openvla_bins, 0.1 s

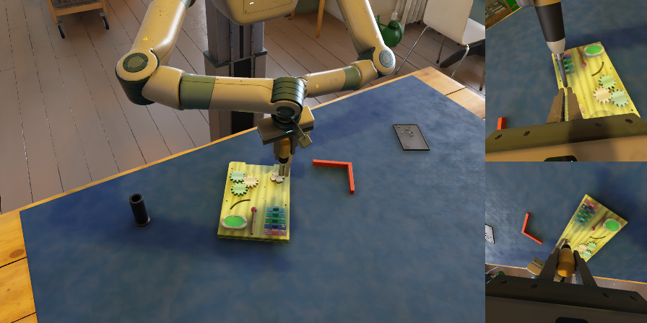R 113 -27 1080, 7 43 90, -95 30 -7, 34. L 129 33 1240, -11 98 15, -98 -13 15, 8. Base. Camera 1736, 0 -72 -69

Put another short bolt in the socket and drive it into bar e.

128 128 127 128 128 128 1 130 124 130 129 126 129 17 128 128 128
